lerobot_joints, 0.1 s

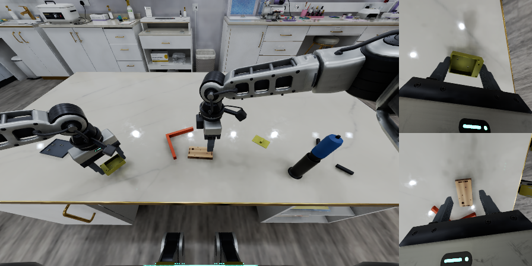R joints 98 19 -108 97 -85 73 -17, 422 -35 858, 0 0 -100, -100 -5 0, 62. L joints 86 73 -105 119 -101 74 -81, 355 309 813, 0 0 -100, -77 64 0, 67. Torso joints 363. Base. Head 0 48. Camera 119 0 1234, 67 0 -74, 0 -100 0
{"right_j1.pos": 97.5, "right_j2.pos": 18.7, "right_j3.pos": -108.5, "right_j4.pos": 97.0, "right_j5.pos": -84.6, "right_j6.pos": 73.1, "right_j7.pos": -16.6, "right_grip.pos": 56, "left_j1.pos": 86.1, "left_j2.pos": 72.9, "left_j3.pos": -105.3, "left_j4.pos": 119.3, "left_j5.pos": -100.7, "left_j6.pos": 74.1, "left_j7.pos": -81.3, "left_grip.pos": 61, "t1.pos": 362.9, "forward.pos": 0.0, "left.pos": 0.0, "turn_left.pos": 0.0, "pan.pos": 0.0, "tilt.pos": 48.0}

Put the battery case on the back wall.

{"right_j1.pos": 102.1, "right_j2.pos": 26.6, "right_j3.pos": -108.4, "right_j4.pos": 104.3, "right_j5.pos": -82.5, "right_j6.pos": 75.1, "right_j7.pos": -27.0, "right_grip.pos": 59, "left_j1.pos": 88.9, "left_j2.pos": 69.6, "left_j3.pos": -102.9, "left_j4.pos": 120.7, "left_j5.pos": -97.7, "left_j6.pos": 78.4, "left_j7.pos": -81.6, "left_grip.pos": 52, "t1.pos": 362.3, "forward.pos": 0.0, "left.pos": 0.0, "turn_left.pos": 0.0, "pan.pos": 0.0, "tilt.pos": 47.9}
